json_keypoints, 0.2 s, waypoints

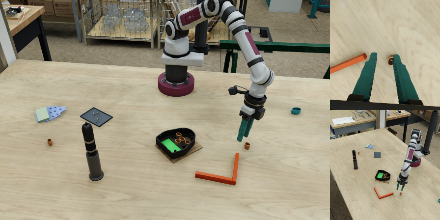R 380 280 58, 4 -10 -99, -80 60 -9, 29. Camera 1242 121 795, -79 -11 -60, -14 99 0
{"arm": {"points": [375.4, 292.4, 177.2, 399.5, 265.8, 60.2, 360.7, 295.0, 55.7]}}

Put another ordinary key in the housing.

{"arm": {"points": [376.9, 299.9, 171.9, 396.7, 281.3, 52.5, 360.6, 314.1, 51.4]}}
